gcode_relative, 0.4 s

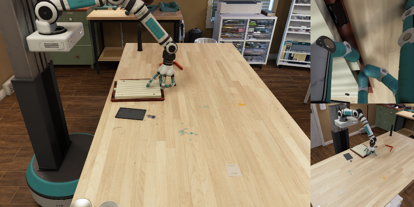R 657 42 783, -14 -9 -99, 43 -90 2, 23, tips 0 -21 134, 97 -33 142, 6 9 126, -14 22 135, -95 -31 142. Base. Camera 629 -1349 1505, -1 86 -52, 100 2 0

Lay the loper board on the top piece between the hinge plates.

G91 G1 X0.4 Y0.1 Z-0.4 A0.0 B0.0 C0.0 S33.1
M100 (thumb) 0.0 -1.1 0.0
M100 (index) 11.1 -3.2 -9.9
M100 (middle) 3.0 4.0 3.0
M100 (ring) 0.8 -2.0 -1.1
M100 (little) -11.3 -3.8 -7.6
